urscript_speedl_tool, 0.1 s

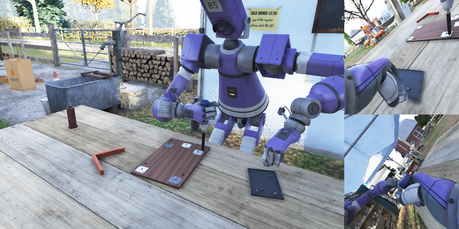R 185 302 880, 97 -4 23, 23 -1 -97, 0, tips 35 64 103, 20 38 68, 6 37 67, -9 34 62. L 342 448 696, 0 100 1, 85 0 52, 5, tips 18 -33 106, 18 -61 108, 7 -43 74, -10 -40 66. Base. Camera 498, 0 35 94, 100 0 0

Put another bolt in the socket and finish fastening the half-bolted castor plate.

speedl(in_tool([0.000, 0.000, 0.000, 0.00, 0.00, 0.00]), a=5) # right
rq_move(255) # right
set_thumb([0.000, 0.000, 0.000]) # right
set_index([0.000, 0.000, 0.000]) # right
set_middle([-0.014, 0.000, 0.000]) # right
set_ring([0.000, 0.000, 0.000]) # right
speedl(in_tool([0.000, 0.000, 0.000, 0.00, 0.00, 0.00]), a=5) # left
rq_move(242) # left
set_thumb([0.000, 0.000, 0.000]) # left
set_index([0.000, 0.000, 0.000]) # left
set_middle([0.000, 0.000, 0.000]) # left
set_ring([0.000, 0.000, 0.000]) # left
set_base([0.000, 0.000, 0.00])
